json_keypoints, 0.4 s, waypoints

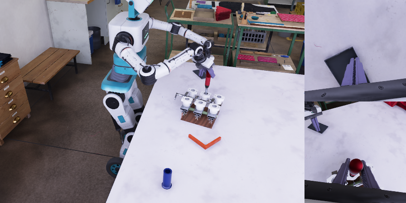R 583 -162 264, 40 47 -78, 76 -64 0, 34. L 533 304 18, -13 -4 -99, -95 -28 14, 4. Base. Camera 501 -1699 1041, -15 82 -55, 98 19 2
{"right": {"points": [535.5, -218.9, 358.5, 562.8, -144.7, 264.3, 604.1, -179.5, 264.3]}, "left": {"points": [549.0, 308.6, 136.9, 522.3, 300.5, 19.6, 544.7, 307.2, 16.4]}, "base": [0.0, 0.0, 0.000]}

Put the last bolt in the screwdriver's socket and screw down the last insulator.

{"right": {"points": [535.7, -218.7, 355.9, 575.8, -155.5, 261.6, 591.3, -168.6, 261.5]}, "left": {"points": [549.0, 308.5, 140.3, 523.3, 301.3, 22.9, 542.3, 306.9, 20.1]}}
